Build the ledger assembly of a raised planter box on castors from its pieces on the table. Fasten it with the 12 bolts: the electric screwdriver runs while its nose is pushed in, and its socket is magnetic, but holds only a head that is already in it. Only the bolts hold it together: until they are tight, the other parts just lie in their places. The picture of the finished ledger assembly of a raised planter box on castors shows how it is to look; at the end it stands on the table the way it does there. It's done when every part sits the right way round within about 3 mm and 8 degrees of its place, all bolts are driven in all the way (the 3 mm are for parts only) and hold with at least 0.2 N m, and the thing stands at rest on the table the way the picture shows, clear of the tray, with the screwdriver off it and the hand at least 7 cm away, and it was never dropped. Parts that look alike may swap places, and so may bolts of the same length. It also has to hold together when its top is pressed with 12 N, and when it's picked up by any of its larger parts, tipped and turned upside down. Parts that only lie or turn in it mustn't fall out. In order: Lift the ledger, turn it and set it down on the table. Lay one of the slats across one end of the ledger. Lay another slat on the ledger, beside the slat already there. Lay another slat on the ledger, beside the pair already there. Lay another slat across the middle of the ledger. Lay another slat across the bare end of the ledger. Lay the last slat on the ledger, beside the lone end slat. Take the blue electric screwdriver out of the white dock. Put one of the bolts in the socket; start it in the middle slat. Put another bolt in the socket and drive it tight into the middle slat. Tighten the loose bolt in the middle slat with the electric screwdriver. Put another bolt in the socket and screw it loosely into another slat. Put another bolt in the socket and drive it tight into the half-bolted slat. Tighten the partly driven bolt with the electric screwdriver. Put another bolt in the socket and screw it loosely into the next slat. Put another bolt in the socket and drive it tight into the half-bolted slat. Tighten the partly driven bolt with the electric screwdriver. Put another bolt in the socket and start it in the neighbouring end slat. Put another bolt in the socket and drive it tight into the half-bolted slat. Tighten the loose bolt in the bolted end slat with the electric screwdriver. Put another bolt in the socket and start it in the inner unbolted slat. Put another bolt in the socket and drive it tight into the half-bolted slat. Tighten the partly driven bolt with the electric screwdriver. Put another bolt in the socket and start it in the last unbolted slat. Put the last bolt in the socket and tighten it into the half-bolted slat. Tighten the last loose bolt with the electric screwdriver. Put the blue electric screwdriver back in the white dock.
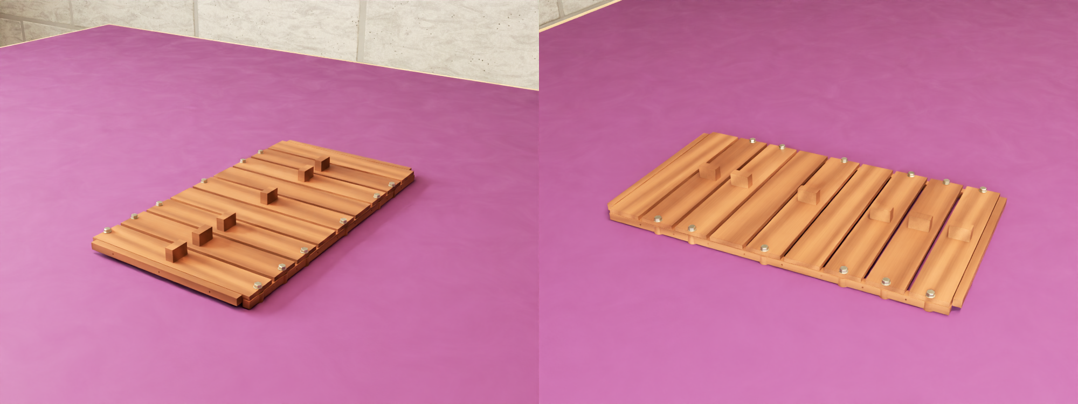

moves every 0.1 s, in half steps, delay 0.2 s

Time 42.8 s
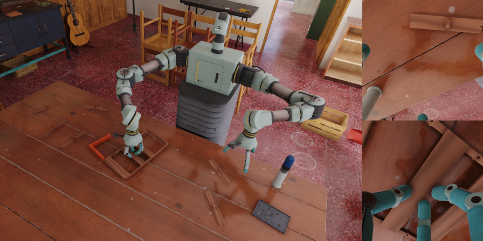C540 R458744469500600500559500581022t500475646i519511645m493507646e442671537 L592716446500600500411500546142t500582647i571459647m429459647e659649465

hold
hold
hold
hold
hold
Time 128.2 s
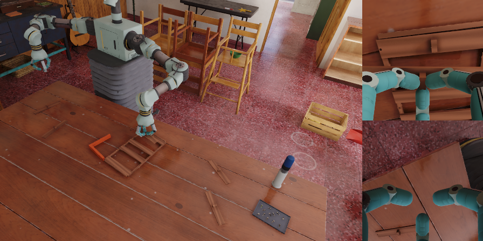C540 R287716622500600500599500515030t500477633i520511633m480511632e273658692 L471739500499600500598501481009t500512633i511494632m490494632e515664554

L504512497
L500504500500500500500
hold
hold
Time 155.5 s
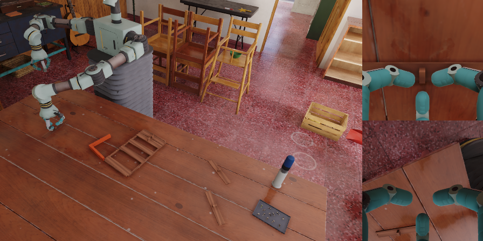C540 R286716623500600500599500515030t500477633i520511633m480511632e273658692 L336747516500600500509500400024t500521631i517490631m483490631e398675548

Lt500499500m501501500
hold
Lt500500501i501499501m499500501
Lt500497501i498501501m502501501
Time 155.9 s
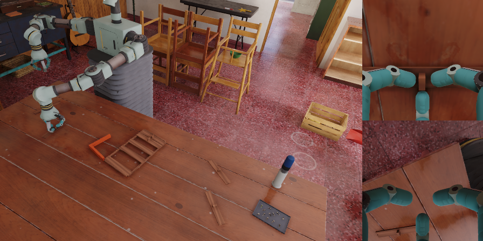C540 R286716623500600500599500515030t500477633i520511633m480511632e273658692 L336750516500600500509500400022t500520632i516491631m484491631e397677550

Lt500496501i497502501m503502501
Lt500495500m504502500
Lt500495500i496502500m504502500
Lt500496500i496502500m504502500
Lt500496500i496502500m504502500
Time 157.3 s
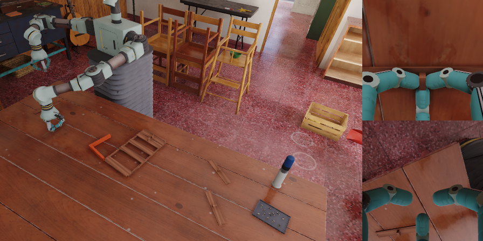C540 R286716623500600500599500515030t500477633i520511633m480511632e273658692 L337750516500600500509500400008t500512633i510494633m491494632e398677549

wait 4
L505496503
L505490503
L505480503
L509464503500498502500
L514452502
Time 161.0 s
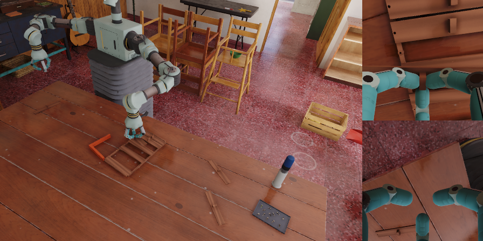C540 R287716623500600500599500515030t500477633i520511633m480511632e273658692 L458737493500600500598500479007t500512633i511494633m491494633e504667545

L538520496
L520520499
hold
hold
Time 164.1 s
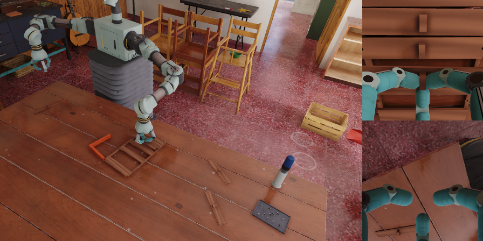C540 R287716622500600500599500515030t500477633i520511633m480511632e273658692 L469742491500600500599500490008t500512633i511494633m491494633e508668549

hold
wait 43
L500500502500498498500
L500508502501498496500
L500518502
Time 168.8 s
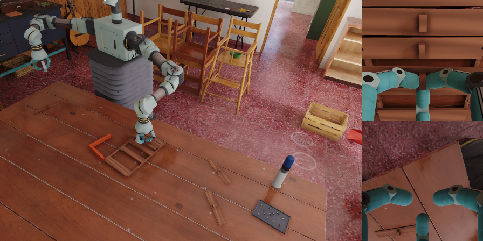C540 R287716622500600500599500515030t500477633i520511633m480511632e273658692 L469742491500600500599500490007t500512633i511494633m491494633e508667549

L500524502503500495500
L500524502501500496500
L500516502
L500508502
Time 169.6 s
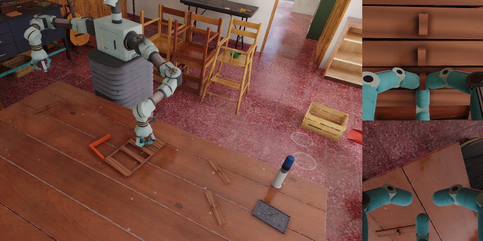C540 R287716622500600500599500515030t500477633i520511633m480511632e273658692 L470748491503600501600497491008t500512633i511494633m491494633e506670547

Lt500504500i503498500m496498500
Lt500505500i505497500m494497500
hold
Li502499500
hold
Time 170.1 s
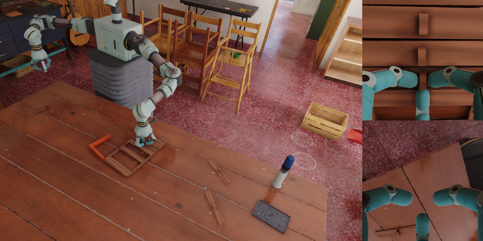C540 R287716622500600500599500515030t500477633i520511633m480511632e273658692 L469748491503600501600497491017t500517633i514492633m487492633e506670547

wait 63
R503500495 L500494502
R508504485500498500500 L498488502
R515510465500496500500 L498476502
R520514446500494500500 L497464505
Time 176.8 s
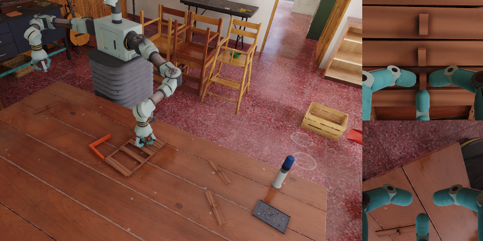C540 R287716622500600500599500515030t500477633i520511633m480511632e273658692 L469747491503600501600497491020t500518633i516491633m485491633e506670547

R526520427500492500500 L490452512
R530524414500490500500 L477446522t500501500i501499500m499499500
R533526405500490500500 L457446535
R535526403498490500500 L441448546t500502500m498499500
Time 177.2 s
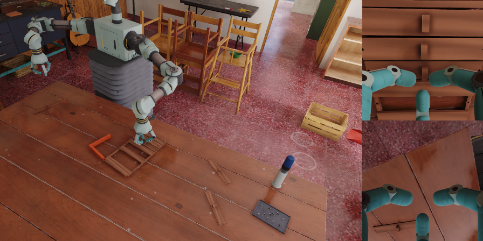C540 R290719612500600500598500519030t500477633i520511633m480511632e272659682 L468742492503600501600497491020t500518633i516491633m485491633e507668547

R535526403498490500500 L425450559502500500500i501500500
R535526405498490500500 L418452566t500502500i501499500
R535528405500490500500 L412454569
R535528407500490500500 L410456570i502499500m499499500
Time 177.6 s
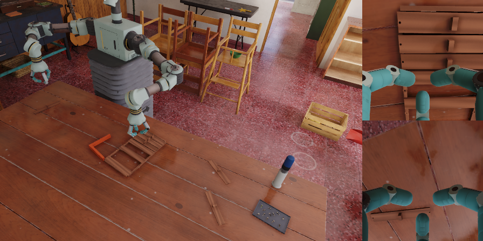C540 R296724595501600500597499525030t500477633i520511633m480511632e274662664 L458733500503600501600497491023t500520633i517490633m483490633e507666548

R535528407498488500500 L410456570
R533526407498490500500 L410454570t500501500m498499500
R530528412498490500500 L410454570
R528532422498492500500 L412454569t500502500i501499500
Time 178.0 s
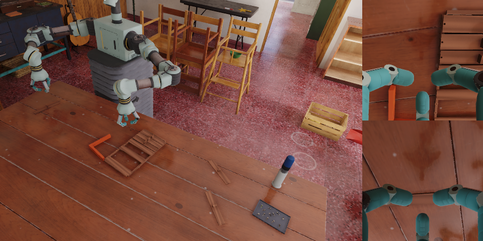C540 R302729578501600501595499531030t500477633i520511633m480511632e280665647 L443726511504600501600497491026t500521633i518489633m482489633e504665545

R521536442498494500500 L419458564e442492467
R516538461498496500500 L428462556
R507532481 L445470546
R503524493 L461478533
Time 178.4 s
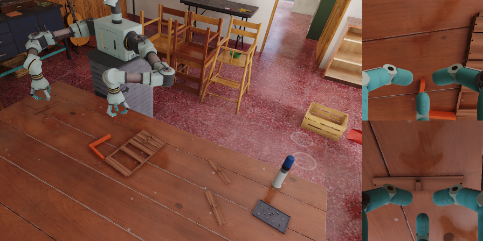C540 R307735565501600501594499535030t500477633i520511633m480511632e287669634 L428719522504600501600497491029t500523633i519488633m481489633e495665540

L479488520
R501504504
hold
hold
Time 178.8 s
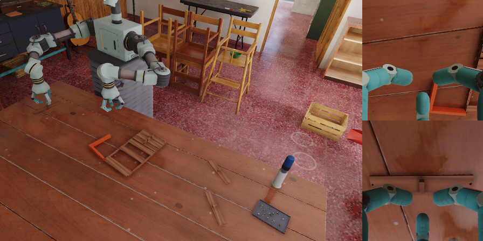C540 R308739563501600500593499536030t500477633i520511633m480511632e290672631 L422716527503600502600497491029t500523633i519488633m481489633e489664537

hold
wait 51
R500502502
R500510502t500503500i498499500m502499500
R498524502500498500500t500502499i497499499m502499499
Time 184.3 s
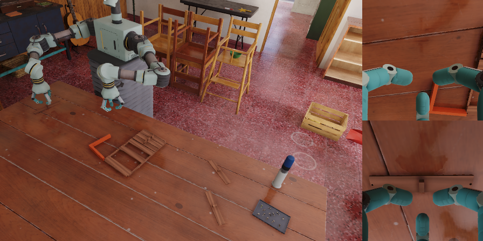C540 R308739563501600500593499536030t500477633i520511633m480511632e290672631 L422716527503600502600497491029t500523633i519488633m481489633e489664537

R498534502i497498499m502499499
R497540505t500501499m502499499
R499538504
R499530504t500501500
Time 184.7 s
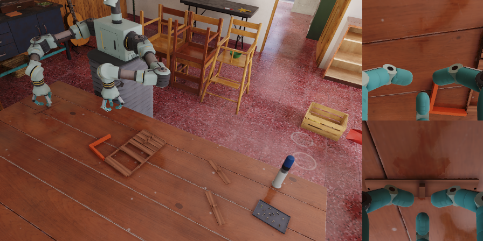C540 R307744563501600500593499537025t500479632i517510632m482510632e290674631 L422716527503600502600497491029t500523633i519488633m481489633e489664537

R501520504i499500500m501499500
Rt500501500
R500502502t500500501i501500501m499500501
Rm499501501
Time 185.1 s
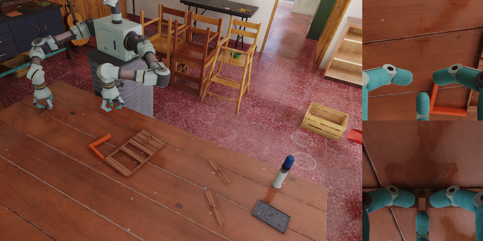C540 R307749563501600500593499537023t500480632i516510632m483509631e291678631 L422716527503600502600497491029t500523633i519488633m481489633e489664537

Rt500504501i496498501m503498501
Rt500505500
Rt500505500i495498500m504498500
Rt500505500i495497500m505498500
Rt500504500i495497500m505498500
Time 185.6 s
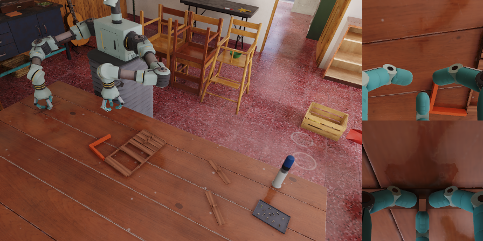C540 R307750563501600500593499537017t500484633i514508633m485508633e291678631 L422716527503600502600497491029t500523633i519488633m481489633e489664537

Rt500504500i495497500m504498500
Rt500499500i500499500m504497500
Rt500501499i498498498m501499499
Rt500503498i496497497m502499498
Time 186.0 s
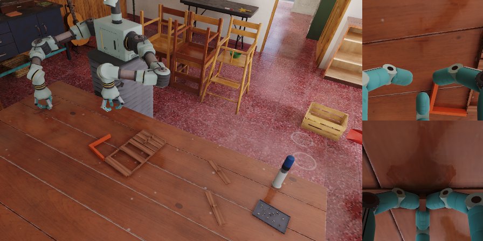C540 R307750563501600500593499537008t500488633i510506634m490506633e291678631 L422716527503600502600497491029t500523633i519488633m481489633e489664537

Ri496498497
hold
hold
hold
Ri497497498
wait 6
R500496502 L501496504
R501488504i497496497 L504496510
R501478504 L509496515
R497462509500502500500 L516498526
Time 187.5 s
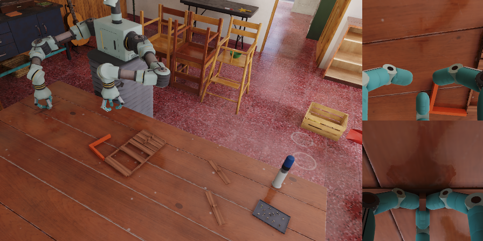C540 R307750563501600500593499537007t500488633i510506634m491505632e291678631 L422716527503600502600497491029t500523633i519488633m481489633e489664537

R492452513500506500500 L524498537
R483448529500514500500 L530498548
R471454547500522500500 L533496553
R456466568500534500500 L533496551
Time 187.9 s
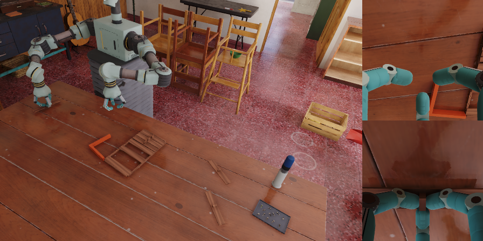C540 R307745564501600500593499536007t500488633i510506633m491505632e290675632 L424716531503600502600497491029t500523633i519488633m481489633e492664538

R445478586500544500500 L530496546
R437488598500550500500 L522498533
R434494604500554500500 L514498524
R432496604500554500500m501500500
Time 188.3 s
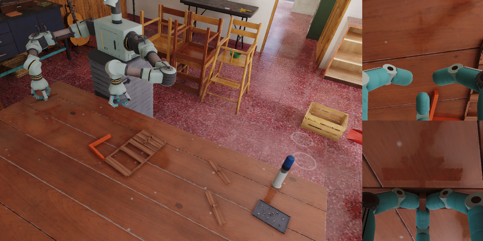C540 R301738574500600500598500519007t500488633i510506633m491505632e283672642 L430716539503600502600497491029t500523633i519488633m481489633e498664541

R430496605502554500500t500503498
R430496607502554500500
R432496606502554500500
R432496606500554500500
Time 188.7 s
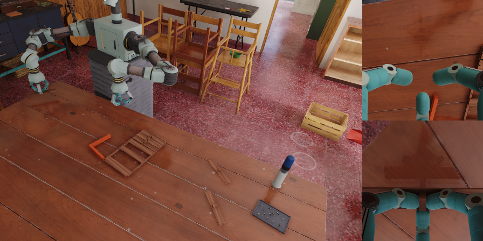C540 R289738591500600500599500487007t500488633i510506633m491506633e276672661 L431716542503600502600497491029t500523633i519488633m481489633e500664542

R434496604500554500500
R434494604500554500500
R436494604500554500500
R434496606500554500500
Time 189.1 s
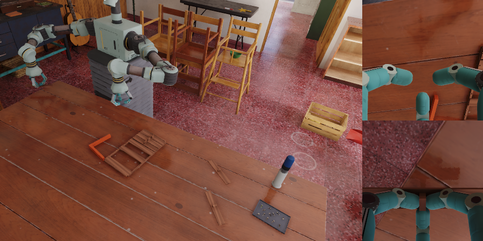C540 R277738609500600500590500456007t500488633i510506633m491506633e273672680 L431716542503600502600497491029t500523633i519488633m481489633e500664542

R434498606500554500500
R434496604502554500500
R434496604502554500500
R434494604500554502500
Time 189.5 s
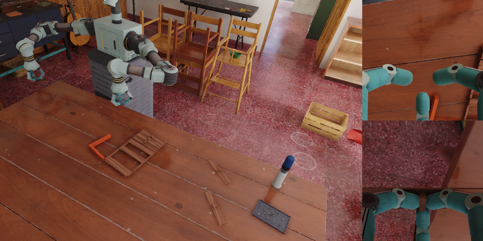C540 R266737627501600500571500429007t500488633i510506633m491506633e274670697 L431716542503600502600497491029t500523633i519488633m481489633e499664542

R434496604500554502500
R434496604500554502500
R434496604500554500500i497496498
R436496604500554500500
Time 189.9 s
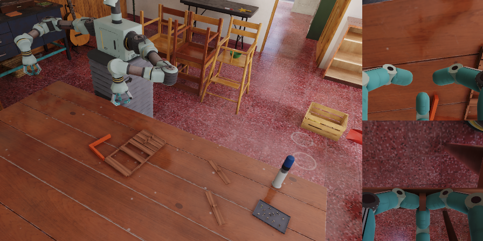C540 R254737645500600500544500410007t500488633i510506633m491506633e277667711 L431716542503600502600497491029t500523633i519488633m481489633e499664542

R438496601500552500500
R442496593500548500500
R448496579500542502500
R461496561500532502500
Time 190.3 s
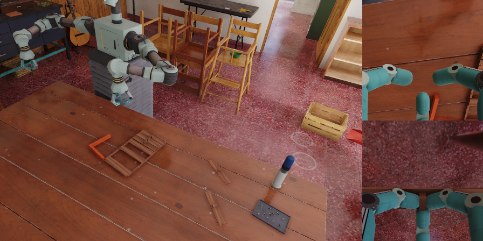C540 R243737663501600500514500401007t500488633i510506634m491506633e281664720 L431716542503600502600497491029t500523633i519488633m481489633e499664542

R476496540500522502500
R489496522
hold
hold
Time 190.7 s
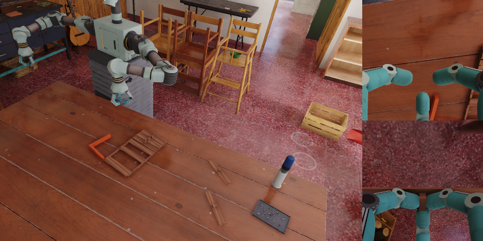C540 R235737674500600500492500400007t500488633i510506634m491506633e282662724 L431716542503600502600497491029t500523633i519488633m481489633e499664542

R502496500500500500500
hold
Ri497496497
hold
Rm500499499 B500505502
B499516505
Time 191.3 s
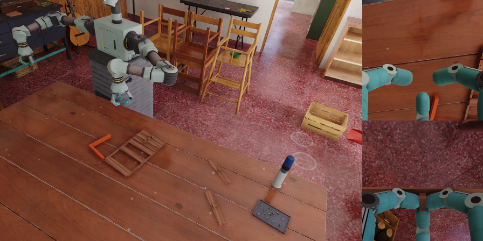C540 R234737675501600500490500400007t500488633i510506634m491506633e282662725 L431716542503600502600497491029t500523633i519488633m481489633e499664542

B497531510
B495544514
B494555518
Rm501500500 L510500498 B494563520
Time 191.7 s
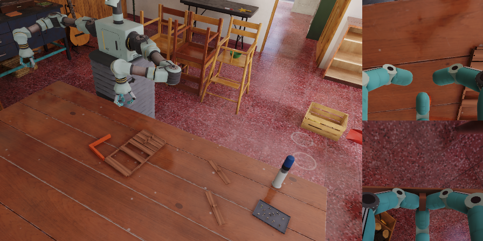C540 R240738669501600500492500400007t500488633i510506634m490505632e286662720 L439715539504600502600496493029t500523633i519488633m481489633e506664540

R502498502 B494567522
B494567522
B494564521
B494558519
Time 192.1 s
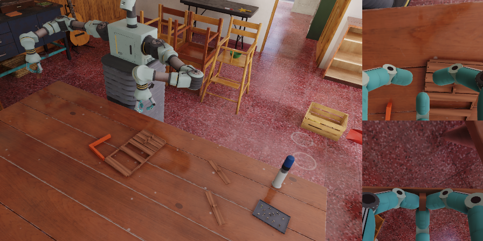C540 R263736646500600500498500400007t500488633i510506634m490505633e304662702 L469716527503600502600497498029t500523633i519488633m481489633e533664534

B495548516
B496536512
B498522507
B500511504
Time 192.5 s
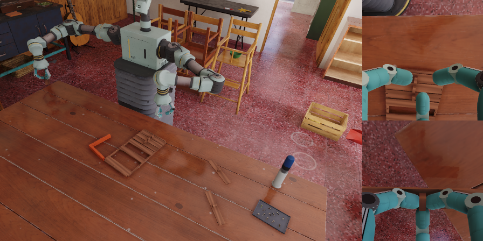C540 R283736628500600500503500400007t500488633i510506634m490505633e322662684 L495716520503600502600497503029t500523633i519488633m481489633e560664529

B501511504
B501522507
B501537511
B502550515
